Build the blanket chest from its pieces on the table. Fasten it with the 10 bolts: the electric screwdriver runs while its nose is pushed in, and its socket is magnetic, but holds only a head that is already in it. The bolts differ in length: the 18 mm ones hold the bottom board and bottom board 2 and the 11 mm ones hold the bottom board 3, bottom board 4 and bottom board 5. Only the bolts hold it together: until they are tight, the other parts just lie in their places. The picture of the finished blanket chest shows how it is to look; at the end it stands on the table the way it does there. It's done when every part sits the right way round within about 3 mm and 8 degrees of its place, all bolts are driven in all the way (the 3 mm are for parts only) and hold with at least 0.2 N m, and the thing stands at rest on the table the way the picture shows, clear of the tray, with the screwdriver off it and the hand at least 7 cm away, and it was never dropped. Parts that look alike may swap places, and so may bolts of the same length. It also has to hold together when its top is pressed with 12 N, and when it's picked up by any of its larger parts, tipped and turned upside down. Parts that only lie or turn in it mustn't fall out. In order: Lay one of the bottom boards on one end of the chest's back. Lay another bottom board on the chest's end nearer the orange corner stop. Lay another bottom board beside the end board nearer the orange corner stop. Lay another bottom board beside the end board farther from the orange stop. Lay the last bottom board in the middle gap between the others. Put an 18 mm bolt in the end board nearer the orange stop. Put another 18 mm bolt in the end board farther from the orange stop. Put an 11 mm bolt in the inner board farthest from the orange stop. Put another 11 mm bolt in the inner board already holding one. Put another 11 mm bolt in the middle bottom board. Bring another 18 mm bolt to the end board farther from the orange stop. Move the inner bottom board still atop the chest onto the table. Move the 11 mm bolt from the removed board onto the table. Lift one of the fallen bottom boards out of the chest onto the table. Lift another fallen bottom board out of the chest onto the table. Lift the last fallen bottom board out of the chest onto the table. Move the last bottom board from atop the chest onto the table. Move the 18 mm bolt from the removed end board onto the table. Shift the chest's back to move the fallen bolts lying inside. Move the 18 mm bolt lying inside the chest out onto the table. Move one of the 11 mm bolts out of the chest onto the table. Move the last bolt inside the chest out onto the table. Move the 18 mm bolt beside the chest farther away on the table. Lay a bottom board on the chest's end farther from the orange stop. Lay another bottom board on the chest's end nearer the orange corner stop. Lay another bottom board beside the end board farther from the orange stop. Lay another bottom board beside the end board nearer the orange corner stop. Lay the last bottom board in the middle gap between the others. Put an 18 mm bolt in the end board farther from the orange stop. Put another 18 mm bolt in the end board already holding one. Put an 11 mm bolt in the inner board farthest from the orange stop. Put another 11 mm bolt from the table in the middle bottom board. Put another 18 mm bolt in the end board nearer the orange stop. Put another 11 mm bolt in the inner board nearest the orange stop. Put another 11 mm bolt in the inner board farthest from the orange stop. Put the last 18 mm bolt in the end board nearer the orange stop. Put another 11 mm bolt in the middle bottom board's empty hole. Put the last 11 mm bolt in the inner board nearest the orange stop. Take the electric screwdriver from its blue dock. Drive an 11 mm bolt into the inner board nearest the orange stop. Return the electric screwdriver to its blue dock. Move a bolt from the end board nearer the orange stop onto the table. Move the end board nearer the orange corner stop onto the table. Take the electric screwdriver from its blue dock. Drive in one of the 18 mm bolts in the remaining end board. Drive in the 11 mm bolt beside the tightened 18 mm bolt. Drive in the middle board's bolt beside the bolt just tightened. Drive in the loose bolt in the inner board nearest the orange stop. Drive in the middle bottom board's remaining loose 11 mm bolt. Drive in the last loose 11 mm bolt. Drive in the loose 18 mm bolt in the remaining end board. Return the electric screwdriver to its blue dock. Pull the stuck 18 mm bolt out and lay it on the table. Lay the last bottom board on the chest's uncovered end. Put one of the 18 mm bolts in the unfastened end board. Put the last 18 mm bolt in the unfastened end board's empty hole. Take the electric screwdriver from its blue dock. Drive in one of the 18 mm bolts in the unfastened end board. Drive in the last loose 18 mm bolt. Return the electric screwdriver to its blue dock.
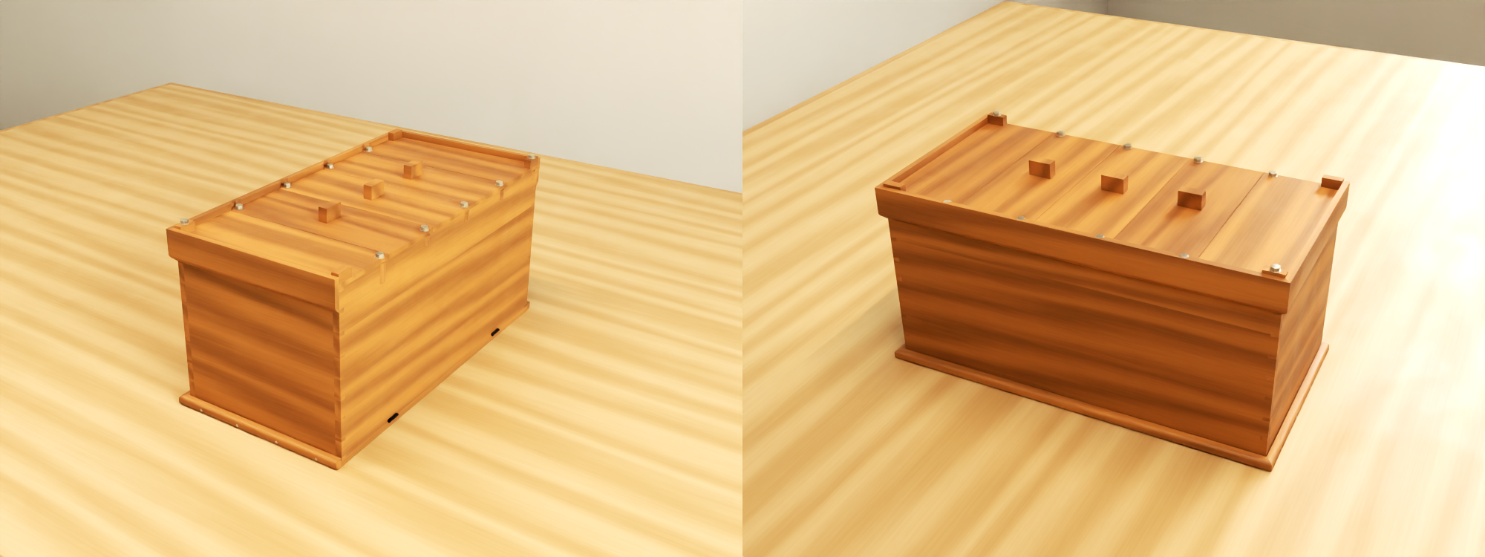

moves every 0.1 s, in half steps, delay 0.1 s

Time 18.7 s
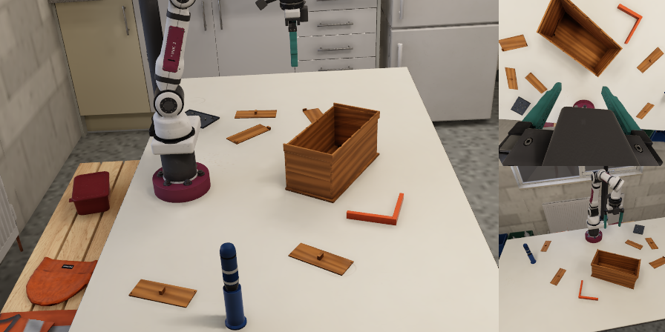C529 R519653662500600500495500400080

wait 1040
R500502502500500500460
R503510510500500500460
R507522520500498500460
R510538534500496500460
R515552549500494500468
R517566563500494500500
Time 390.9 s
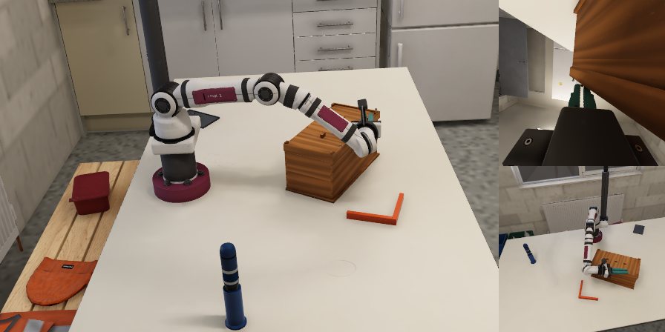C529 R572703672520515597402503520006

R500504500
hold
hold
hold
hold
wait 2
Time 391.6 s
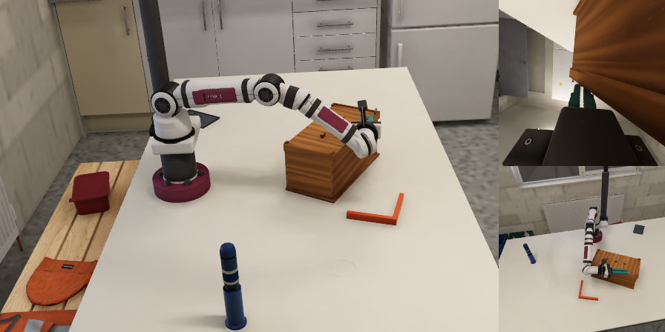C529 R572703672520515597402503520006

hold
hold
hold
hold
hold
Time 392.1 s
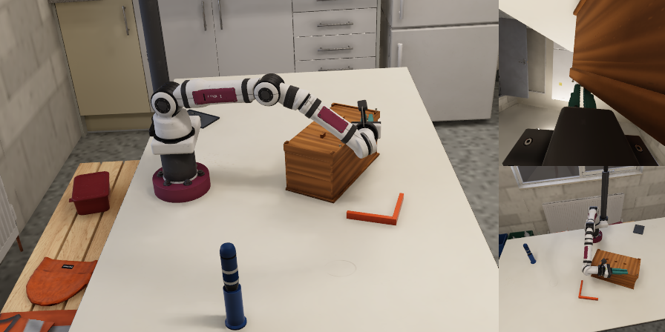C529 R572703672520515597402503520006

hold
hold
hold
hold
hold
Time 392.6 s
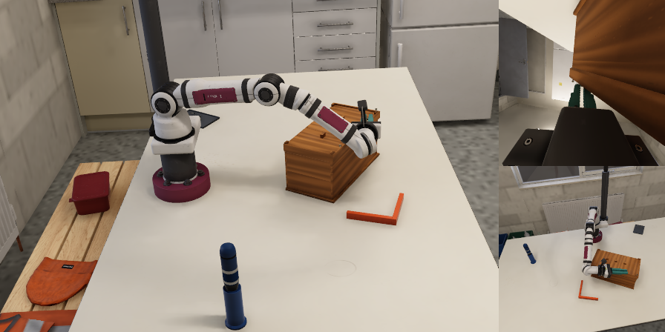C529 R572703672520515597402503520006

hold
hold
hold
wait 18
R500500500500500500509
hold
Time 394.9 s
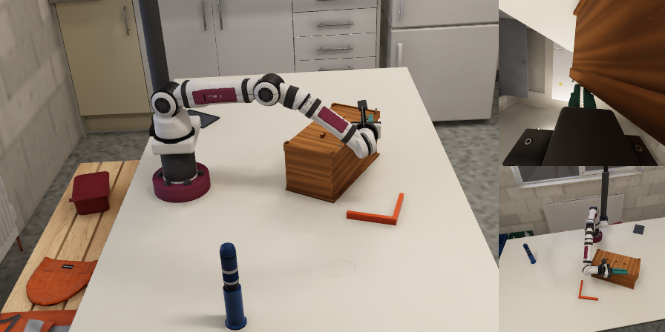C529 R572703672520515597402503520006

R500500500500500500514
R500500500500500500506
hold
hold
hold
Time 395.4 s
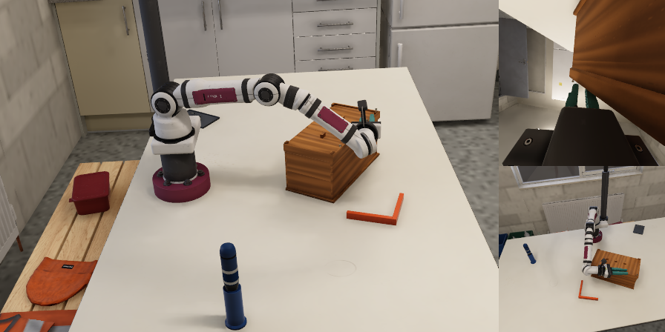C529 R572703672520515597402503520012

hold
hold
R500494500
R498488500500498500510
R490476507498494500500
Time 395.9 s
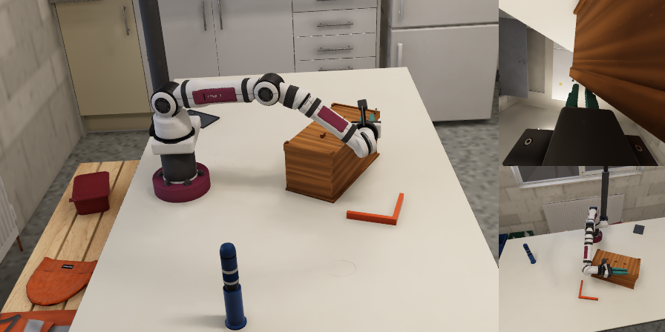C529 R572703672520515597402503519012

R479462515494488498500
R459452528490478497500
R440450541488470497500
R429454554488466497500
R423462562488462495500
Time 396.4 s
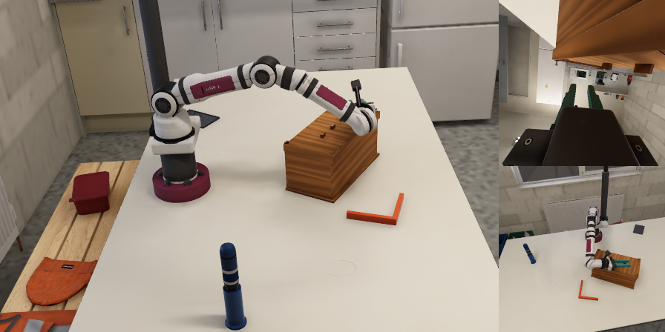C529 R562692679504523597400506503022

R416476567488460495500
R412488567488462495500
R410498569488464495500
R412508571490466495500
R414518571490466495500
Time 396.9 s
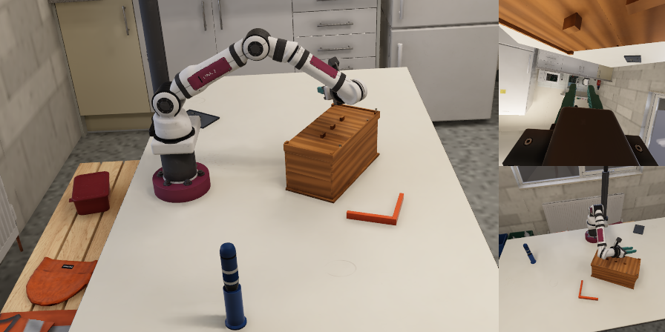C529 R541688696476534591405510472022

R416524571492468492500
R414526567492468492500
R411528561492470494500
R413528559492470494500
R415528559494472494500
